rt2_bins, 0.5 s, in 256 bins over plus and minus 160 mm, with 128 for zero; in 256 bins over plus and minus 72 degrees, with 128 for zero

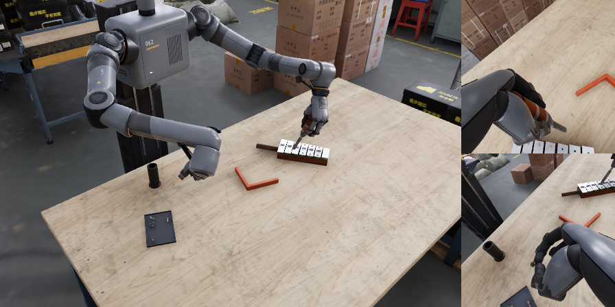R 494 -268 198, -64 -27 -72, -12 96 -26, 0, tips 17 40 106, 25 54 108, 6 45 64, -14 43 56. L 637 232 189, -34 -12 -93, -81 54 23, 21, tips 16 -24 123, 25 -61 124, 6 -63 124, -14 -42 56. Base. Camera 1245 -892 991, -53 60 -59, 75 66 -1

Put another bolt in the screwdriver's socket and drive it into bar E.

0 144 167 131 113 151 75 254 128 128 128 128 128 128 128 128 128 128 128 128 103 44 149 132 116 122 237 128 128 128 128 128 128 128 128 128 128 128 128 128 128 128
